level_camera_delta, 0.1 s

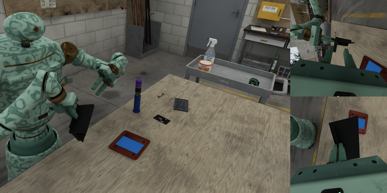R -256 566 763, 32 90 30, 95 -28 -15, 4. L -191 524 921, -44 45 -78, 35 88 32, 33. Base. Camera 784, 4 50 86, 100 -9 0

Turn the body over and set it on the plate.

R493487521488464497496 L491498493499500510500 B500500500
